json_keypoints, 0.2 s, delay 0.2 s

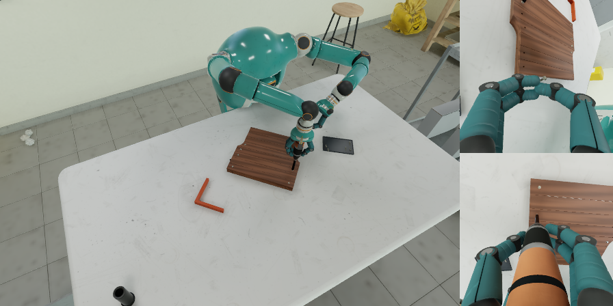R 590 -105 154, 0 1 -100, -64 -77 -1, 25, tips 0 -22 145, 12 22 146, -12 19 146. L 437 67 105, 1 -74 -67, -62 -53 58, 0, tips 0 6 129, 12 -3 130, -12 -3 130. Base. Camera 1151 -687 1065, -58 27 -77, 44 90 -1
{"right": {"points": [590.4, -106.4, 274.2, 604.7, -87.7, 154.4, 575.8, -122.8, 154.1], "thumb": [0.0, -21.9, 145.1], "index": [11.5, 21.9, 146.3], "middle": [-11.5, 19.4, 145.9]}, "left": {"points": [436.2, 156.1, 185.0, 430.7, 61.6, 110.7, 443.1, 72.1, 99.0], "thumb": [0.0, 6.2, 128.7], "index": [11.5, -3.2, 130.0], "middle": [-11.5, -2.8, 129.8]}, "base": [0.0, 0.0, 0.000]}

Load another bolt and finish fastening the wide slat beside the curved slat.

{"right": {"points": [590.6, -106.5, 278.9, 600.1, -93.7, 159.0, 580.8, -117.2, 158.8], "thumb": [0.0, -6.8, 139.1], "index": [11.5, 9.9, 142.3], "middle": [-11.5, 10.4, 142.9]}, "left": {"points": [436.1, 156.2, 184.7, 430.5, 61.6, 110.4, 443.0, 72.2, 98.6], "thumb": [0.0, 4.7, 128.1], "index": [11.5, -1.9, 129.3], "middle": [-11.5, -1.7, 128.8]}}
